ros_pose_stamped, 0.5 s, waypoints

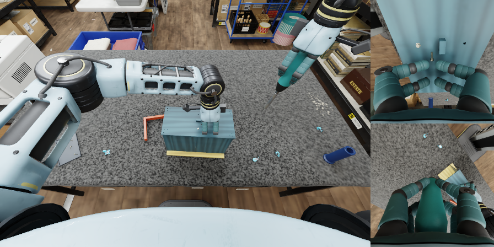R 456 -291 1158, 0 -1 -100, -71 71 0, 8, tips 21 -11 129, 19 13 129, -19 7 128, -19 -8 128. L 421 -100 943, -2 -15 -99, 99 -11 0, 8, tips 19 12 109, 19 -12 109, -19 -12 109, -19 12 109. Base. Head 0 58. Camera 124 -2 1437, 53 0 -85, 0 -100 0
right_pose: {position: {x: 0.4560, y: -0.2906, z: 1.1583}, orientation: {x: 0.383, y: -0.924, z: 0.002, w: 0.003}}
right_gripper: {position: 0.0082}
right_thumb: {thumb_x: 0.0211, thumb_y: -0.0114, thumb_z: 0.1286}
right_index: {index_x: 0.0186, index_y: 0.0130, index_z: 0.1290}
right_middle: {middle_x: -0.0186, middle_y: 0.0068, middle_z: 0.1278}
right_ring: {ring_x: -0.0186, ring_y: -0.0083, ring_z: 0.1281}
left_pose: {position: {x: 0.4207, y: -0.1002, z: 0.9426}, orientation: {x: 0.743, y: 0.665, z: -0.058, w: 0.052}}
left_gripper: {position: 0.0083}
left_thumb: {thumb_x: 0.0185, thumb_y: 0.0122, thumb_z: 0.1089}
left_index: {index_x: 0.0186, index_y: -0.0123, index_z: 0.1089}
left_middle: {middle_x: -0.0186, middle_y: -0.0117, middle_z: 0.1091}
left_ring: {ring_x: -0.0186, ring_y: 0.0120, ring_z: 0.1091}
base: {forward: 0.0000, left: 0.0000, turn_left: 0.000}
head: {pan: 0.001, tilt: 1.013}

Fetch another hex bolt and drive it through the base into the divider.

right_pose: {position: {x: 0.4557, y: -0.2908, z: 1.1594}, orientation: {x: 0.383, y: -0.924, z: 0.002, w: 0.003}}
right_gripper: {position: 0.0000}
right_thumb: {thumb_x: 0.0180, thumb_y: 0.0102, thumb_z: 0.1167}
right_index: {index_x: 0.0186, index_y: -0.0202, index_z: 0.1072}
right_middle: {middle_x: -0.0186, middle_y: -0.0213, middle_z: 0.1073}
right_ring: {ring_x: -0.0186, ring_y: 0.0201, ring_z: 0.1082}
left_pose: {position: {x: 0.4198, y: -0.1012, z: 0.9420}, orientation: {x: 0.740, y: 0.668, z: -0.059, w: 0.053}}
left_gripper: {position: 0.0089}
left_thumb: {thumb_x: 0.0185, thumb_y: 0.0128, thumb_z: 0.1099}
left_index: {index_x: 0.0186, index_y: -0.0120, index_z: 0.1099}
left_middle: {middle_x: -0.0186, middle_y: -0.0118, middle_z: 0.1089}
left_ring: {ring_x: -0.0186, ring_y: 0.0117, ring_z: 0.1089}
base: {forward: 0.0000, left: -0.0001, turn_left: 0.000}
